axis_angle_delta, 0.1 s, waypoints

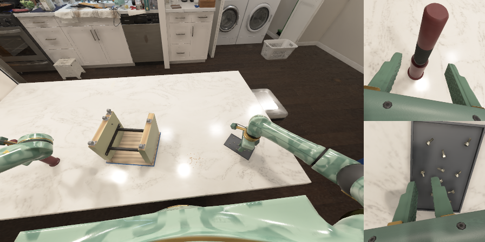R 395 -358 37, 0 0 -100, 88 -47 0, 22. L 414 589 171, 30 73 -61, 93 -38 0, 64. Base. Camera 117 -8 680, 60 -6 -79, -11 -99 0

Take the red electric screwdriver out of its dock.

right position: 0.0 0.0 -0.1; rotation: 0.28 -0.51 0.82 0.8
left position: -0.1 0.6 -1.0; rotation: -0.79 0.16 -0.59 0.4
base: 0.0 -0.1 0.0
